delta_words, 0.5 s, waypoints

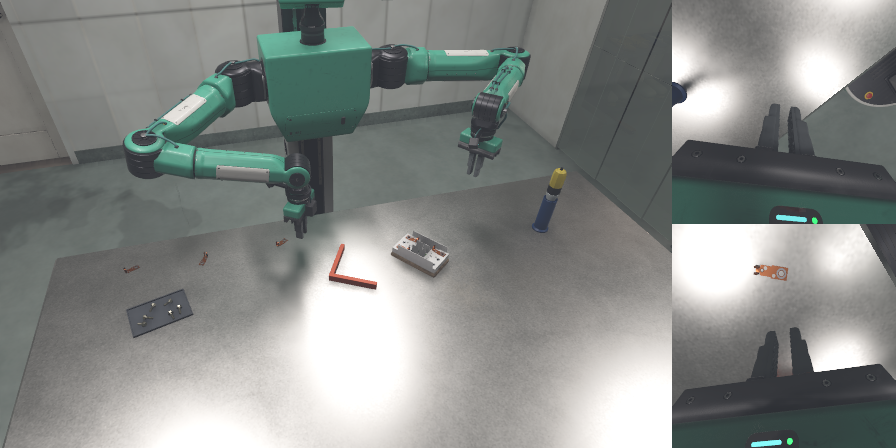R -105 882 993, 0 100 -1, 34 0 94, 15. L 409 792 1162, -1 100 0, -77 -1 64, 11. Base. Camera 943, 0 65 76, 100 1 0

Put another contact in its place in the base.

R left 78 down 15 away 13 cw 18 L up 2 near 1 tipright 1 B500500500
